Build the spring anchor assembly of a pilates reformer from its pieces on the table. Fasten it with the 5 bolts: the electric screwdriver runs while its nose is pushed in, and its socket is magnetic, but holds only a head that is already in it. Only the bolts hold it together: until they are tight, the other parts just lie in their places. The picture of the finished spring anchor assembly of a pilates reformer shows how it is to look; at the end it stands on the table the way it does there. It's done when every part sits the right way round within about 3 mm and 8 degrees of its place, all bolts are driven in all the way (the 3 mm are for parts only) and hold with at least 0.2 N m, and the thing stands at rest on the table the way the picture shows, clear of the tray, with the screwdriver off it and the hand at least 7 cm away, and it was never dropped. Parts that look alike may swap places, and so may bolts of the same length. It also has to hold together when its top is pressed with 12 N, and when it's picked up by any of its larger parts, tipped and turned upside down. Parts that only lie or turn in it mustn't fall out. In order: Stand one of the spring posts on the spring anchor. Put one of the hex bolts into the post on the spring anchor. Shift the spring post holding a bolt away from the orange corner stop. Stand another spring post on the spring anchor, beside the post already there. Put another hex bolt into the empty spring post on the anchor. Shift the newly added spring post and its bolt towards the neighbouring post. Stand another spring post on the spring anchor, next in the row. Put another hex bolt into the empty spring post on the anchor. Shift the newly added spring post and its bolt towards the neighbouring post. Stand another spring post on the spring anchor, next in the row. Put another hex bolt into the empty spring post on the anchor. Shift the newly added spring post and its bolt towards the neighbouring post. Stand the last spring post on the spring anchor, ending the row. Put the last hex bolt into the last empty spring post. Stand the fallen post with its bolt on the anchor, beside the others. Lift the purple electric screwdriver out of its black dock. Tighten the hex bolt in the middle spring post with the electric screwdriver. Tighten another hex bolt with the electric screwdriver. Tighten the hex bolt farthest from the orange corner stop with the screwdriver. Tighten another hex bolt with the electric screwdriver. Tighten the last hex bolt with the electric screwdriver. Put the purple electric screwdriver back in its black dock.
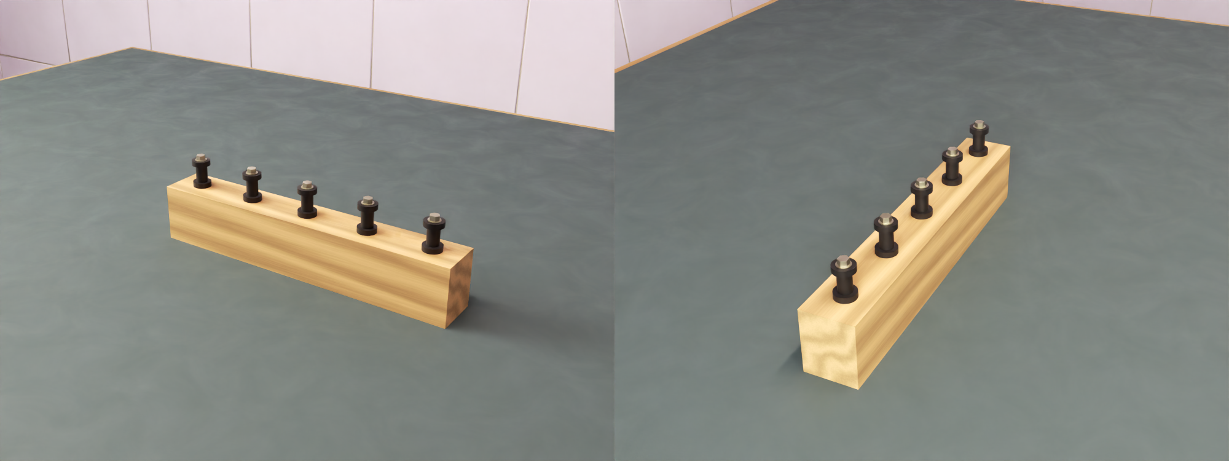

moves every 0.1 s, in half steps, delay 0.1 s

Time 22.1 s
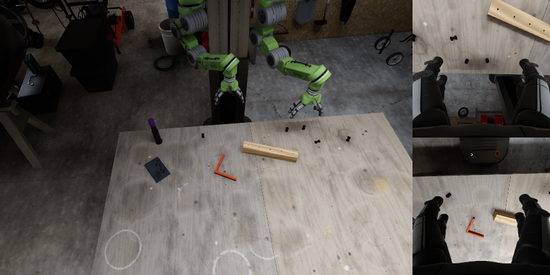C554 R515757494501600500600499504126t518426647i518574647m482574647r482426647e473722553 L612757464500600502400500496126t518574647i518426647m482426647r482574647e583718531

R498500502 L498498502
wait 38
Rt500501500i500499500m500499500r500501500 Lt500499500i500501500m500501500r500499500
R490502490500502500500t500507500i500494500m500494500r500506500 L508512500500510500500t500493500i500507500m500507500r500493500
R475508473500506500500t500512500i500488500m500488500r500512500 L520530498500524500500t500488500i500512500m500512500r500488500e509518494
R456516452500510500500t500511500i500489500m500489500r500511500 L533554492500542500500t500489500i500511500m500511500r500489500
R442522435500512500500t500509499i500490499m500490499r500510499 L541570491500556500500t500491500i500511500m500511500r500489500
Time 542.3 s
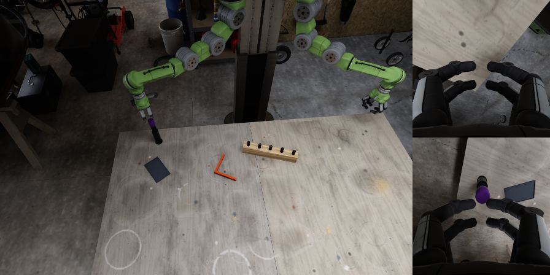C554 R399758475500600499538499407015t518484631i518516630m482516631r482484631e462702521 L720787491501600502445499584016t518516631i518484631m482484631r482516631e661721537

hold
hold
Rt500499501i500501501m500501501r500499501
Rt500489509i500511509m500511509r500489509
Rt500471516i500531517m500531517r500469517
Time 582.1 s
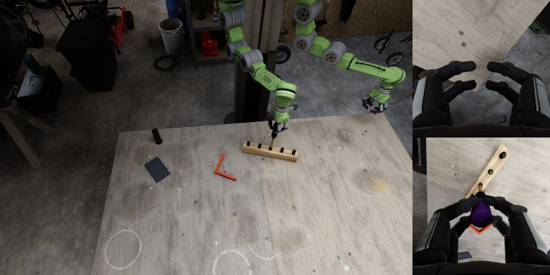C554 R570756440501600500538500407006t519488645i518511645m482511645r482487646e543704511 L720788491501600502445499584016t518516631i518484631m482484631r482516631e661721537

Ri506477488m506477488r506524488
Ri506477488m506477488r506524488
Ri506477488m506477488r506524488
Ri506477488m506477488r506524488
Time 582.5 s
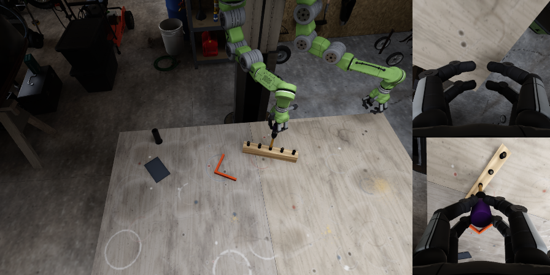C554 R570756440501600500538500408007t519488645i518511645m482511645r482487646e543704511 L720788491501600502445499584016t518516631i518484631m482484631r482516631e661721537

Ri506477488m506477488r506524488
R497504507498500500500i506477488m506477488r506524488
R498498511496500501500i506477488m506477488r506524488
R499498513i506477488m506477488r506524488
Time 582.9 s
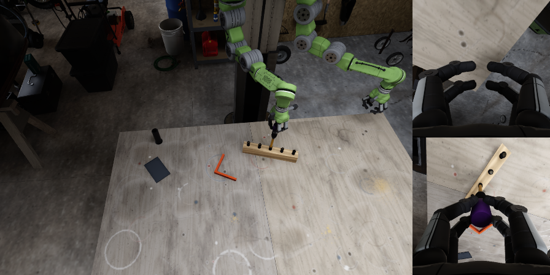C554 R570756440501600500538499407007t519488645i518511645m482511645r482487646e543704511 L720788491501600502445499584016t518516631i518484631m482484631r482516631e661721537

R500500508i506477488m506477488r506524488
R499490504i506477488m506478488r506524488
R498472500i506477488m506478488r506524488
R500466500i506477488m506478488r506524488
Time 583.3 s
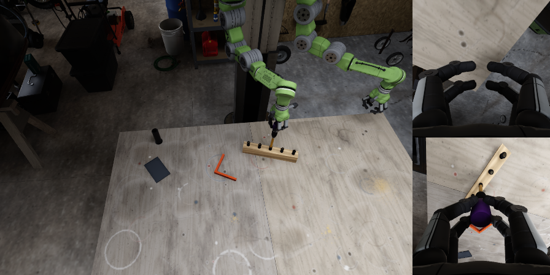C554 R570755441500600499538499407007t519488645i518511645m482511645r482487646e543705513 L720788491501600502445499584016t518516631i518484631m482484631r482516631e661721537

R498476502i506477488m506477488r506524488
R497486505i506477488m506477488r506524488
R497482503i506477488m506477488r506524488
R498482502i506477488m506477488r506524488
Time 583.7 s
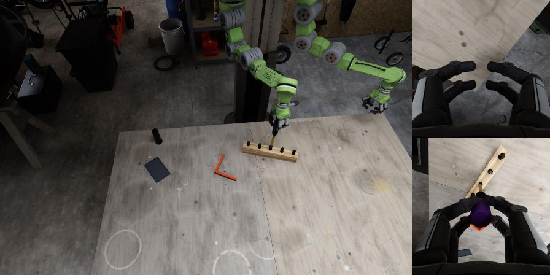C554 R570750441500600499538498407007t519488645i518511645m482511645r482487646e543702512 L720788491501600502445499584016t518516631i518484631m482484631r482516631e661721538

Ri506477488m506477488r506524488
Ri506477488m506477488r506524488
R497496503i506477488m506477488r506524488
R497496503i506477488m506477488r506524488
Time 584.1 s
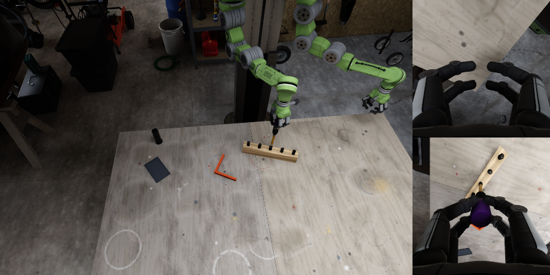C554 R570749441501600499538498407007t519488645i518511645m482511645r482487646e543701512 L720788491501600502445499584016t518516631i518484631m482484631r482516631e661721538

Ri506477488m506477488r506524488
Ri506477488m506477488r506524488
Ri506477488m506477488r506524488
Ri506477488m506477488r506524488
Ri506477488m506477488r506524488
Ri506477488m506477488r506524488
Ri506477488m506477488r506524488
Ri506477488m506477488r506524488
Ri506477488m506477488r506524488
Ri506477488m506477488r506524488
Ri506477488m506477488r506524488
Ri506477488m506477488r506524488
Ri506477488m506477488r506524488
Ri506477488m506477488r506524488
Ri506477488m506478488r506524488
Ri506477488m506478488r506524488
Ri506477488m506477488r506524488
Ri506477488m506477488r506524488
Ri506477488m506477488r506524488
Ri506477488m506478488r506524488
Ri506477488m506478488r506524488
Ri506477488m506477488r506524488
Ri506477488m506477488r506524488
Ri506477488m506477488r506524488
Ri506477488m506478488r506524488
Ri506477488m506478488r506524488
Ri506477488m506477488r506524488
Ri506477488m506477488r506524488
Ri506477488m506477488r506524488
Ri506477488m506478488r506524488
Ri506477488m506478488r506524488
Ri506477488m506477488r506524488
Ri506477488m506477488r506524488
Ri506477488m506477488r506524488
Ri506477488m506478488r506524488
Ri506477488m506478488r506524488
Ri506477488m506477488r506524488
Ri506477488m506477488r506524488
Ri506477488m506477488r506524488
Ri506477488m506478488r507524488
Ri506477488m506478488r507524488
Ri506477488m507477488r507524488
Ri506477488m507477488r507524488
R502496502i506477488m507477488r507524488
R522494497i507477488m507478488r507524488
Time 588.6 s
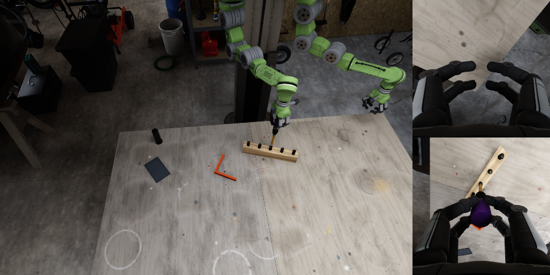C554 R570748441500600499538498407007t519488645i518511645m482511645r482487646e543700512 L720788491501600502445499584016t518516631i518484631m482484631r482516631e661721538

R541494491i507477488m507478488r507524488e528496477
R560494486i507477488m507478488r507524488e538500469
R562500486i507477488m507477488r507524488 Le502496498
R549504489498500500500i507477488m507477488r507524488
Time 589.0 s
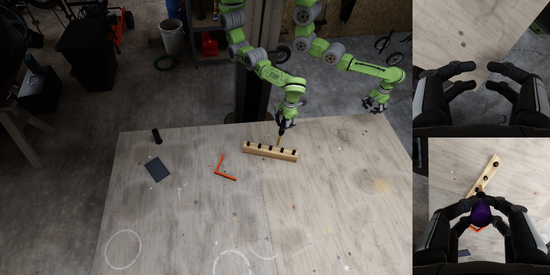C554 R580748438500600499538499407007t519488645i518511645m482511645r482487646e548700508 L720788491501600502445499584016t518516631i518484631m482484631r482516631e661723538

R527510494i507477488m507478488r507524488
R508510500i507477488m507478488r507524488
Ri507477488m507478488r507524488
Ri507477488m507477488r507524488
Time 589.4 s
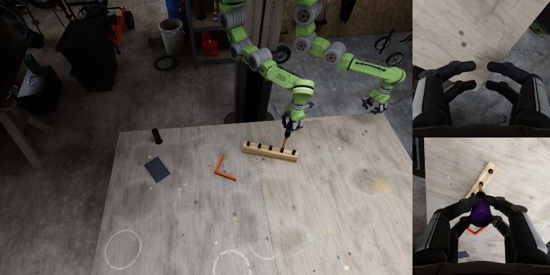C554 R586750436500600498538499407007t519488645i518511645m482511645r482487646e552699506 L720788491501600502445499584016t518516631i518484631m482484631r482516631e661721538

Ri507477488m507477488r507524488
Ri507477488m507478488r507524488
Ri507477488m507478488r507524488
Ri507477488m507478488r507524488
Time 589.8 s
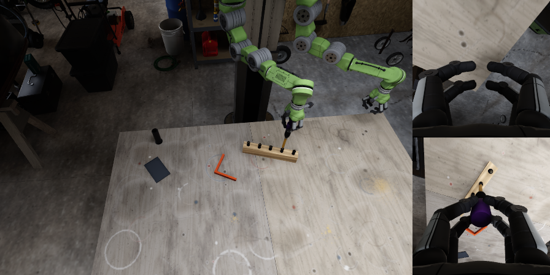C554 R585750436500600498538498407007t519488645i518511645m482511645r482487646e552699506 L720788491501600502445499584016t518516631i518484631m482484631r482516631e661721538

Ri507477488m507477488r507524488
Ri507477488m507477488r507524488
Ri507477488m507478488r507524488
Ri507477488m507478488r507524488
Ri507477488m507478488r507524488
Ri507477488m507477488r507524488
Ri507477488m507477488r507524488
Ri507477488m507478488r507524488
Ri507477488m507478488r507524488
Ri507477488m507478488r507524488
Ri507477488m507477488r507524488
Ri507477488m507477488r507524488
Ri507477488m507478488r507524488
Ri507477488m507478488r507524488
Ri507477488m507478488r507524488
Ri507476488m507477488r507524488
Ri507476488m507477488r507524488
Ri507476488m507478488r507524488
Ri507476487m507478488r507524488
Ri507476487m507478488r507524488
Ri507476487m507478488r507524488
Ri507476487m507478488r507524488
Ri507476487m507478488r507524488
Ri507476487m507478488r507524488
Ri507476487m507478488r507524488
Ri507476487m507478488r507524488
Ri507476487m507478488r507524488
Ri507476487m507478488r507524488
Ri507476487m507478488r507524488
Ri507476487m507478488r507524488
Ri507476487m507478488r507524488
Ri507476487m507478488r507524488
Ri507476487m507478488r507524488
Ri507476487m507478488r507524488
R498500500i507476487m507478488r507524488
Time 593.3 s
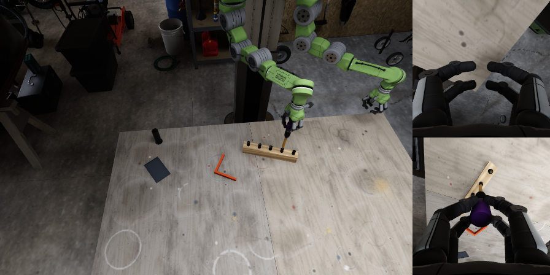C554 R585750437500600498538498407007t519488645i518511646m482511645r482487646e552699506 L720788491501600502445499584016t518516631i518484631m482484631r482516631e661721538

Ri507476487m507478488r507524488
R498500500i507476487m507478488r507524488
Ri507476487m507478488r507524488
Ri507476487m507478488r507524488
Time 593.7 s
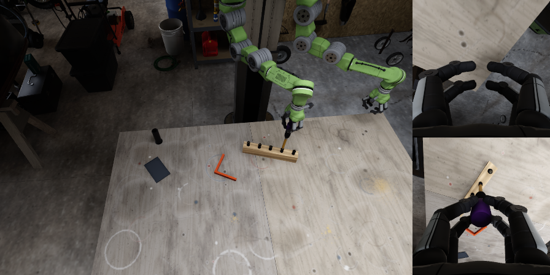C554 R585751436500600498538498407007t519488645i518511646m482511645r482487646e552699506 L720788491501600502445499584016t518516631i518484631m482484631r482516631e661721538

Ri507476487m507478488r507524488
Ri507476487m507478488r507524488
Ri507476487m507478488r507524488
Ri507476487m507478488r507524488
Ri507476487m507478488r507524488
Ri507476487m507478488r507524488
Ri507476487m507478488r507524488
Ri507476487m507478488r507524488
Ri507476487m507478488r507524488
Ri507476487m507478488r507524488
Ri507476487m507478488r507524488
Ri507476487m507478488r507524488
Ri507476487m507478488r507524488
Ri507476487m507478488r507524488
Ri507476487m507478488r507524488
Ri507476487m507478488r507524488
Ri507476487m507478488r507524488
Ri507476487m507478488r507524488
Ri507476487m507478488r507524488
Ri507476487m507478488r507524488
Ri507476487m507478488r507524488
Ri507476487m507478488r507524488
Ri507476487m507478488r507524488
Ri507476487m507478488r507524488
Ri507476487m507478488r507524488
Ri507476487m507478488r507524488
Ri507476487m507478488r507524488
Ri507476487m507478488r507524488
Ri507476487m507478488r507524488
Ri507476487m507478488r507524488
Ri507476487m507478488r507524488
Ri507476487m507478488r507524488
Ri507476487m507478488r507524488
Ri507476487m507478488r507524488
R499500504i507476487m507478488r507524488
R499502504i507476487m507478488r507524488e503510495
R498506502i507476487m507478488r507524488
R498506502i507476487m507478488r507524488
